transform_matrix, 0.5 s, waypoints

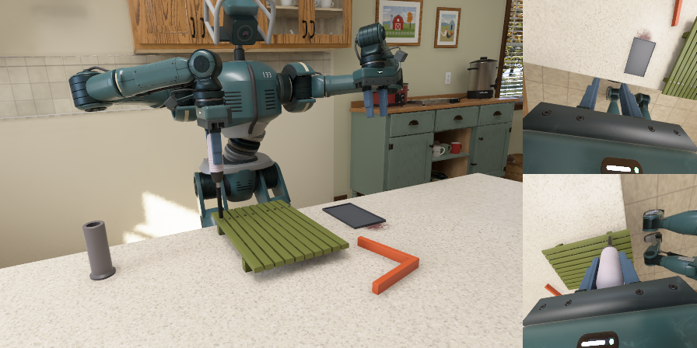R 426 -209 194, 0 1 -100, -100 0 0, 33. L 423 264 263, 17 0 -99, 0 -100 0, 36. Base. Camera 1165 -380 343, -90 35 -25, 37 93 -5
right matrix: 0.002 -1.000 0.002 0.426 -1.000 -0.002 0.008 -0.209 -0.008 -0.002 -1.000 0.194; gripper: 0.033
left matrix: 0.986 -0.002 0.169 0.423 -0.002 -1.000 -0.001 0.264 0.169 0.001 -0.986 0.263; gripper: 0.036
base: 0.000 0.000 0.000

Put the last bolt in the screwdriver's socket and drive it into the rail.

right matrix: 0.003 -1.000 0.003 0.426 -1.000 -0.003 -0.001 -0.209 0.001 -0.003 -1.000 0.194; gripper: 0.000
left matrix: 0.985 -0.001 0.172 0.422 0.000 -1.000 -0.003 0.264 0.172 0.003 -0.985 0.263
